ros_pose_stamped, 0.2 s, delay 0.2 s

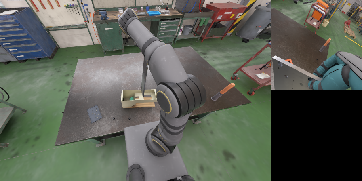R 450 -12 1247, 24 1 -97, -14 -99 -5, 2, tips 11 33 103, 15 47 104, 3 48 105. Base. Camera 12 145 1551, 58 -12 -81, -20 -98 0
pose: {position: {x: 0.4501, y: -0.0122, z: 1.2468}, orientation: {x: -0.990, y: 0.075, z: -0.120, w: 0.016}}
gripper: {position: 0.0017}
thumb: {thumb_x: 0.0115, thumb_y: 0.0333, thumb_z: 0.1034}
index: {index_x: 0.0153, index_y: 0.0470, index_z: 0.1043}
middle: {middle_x: 0.0027, middle_y: 0.0481, middle_z: 0.1049}
base: {forward: 0.0000, left: 0.0000, turn_left: 0.000}

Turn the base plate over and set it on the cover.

pose: {position: {x: 0.4496, y: -0.0122, z: 1.2491}, orientation: {x: -0.990, y: 0.075, z: -0.120, w: 0.017}}
gripper: {position: 0.0000}
thumb: {thumb_x: 0.0160, thumb_y: 0.0572, thumb_z: 0.0906}
index: {index_x: 0.0169, index_y: 0.0307, index_z: 0.0967}
middle: {middle_x: 0.0037, middle_y: 0.0410, middle_z: 0.1016}
base: {forward: -0.0011, left: 0.0987, turn_left: 0.001}
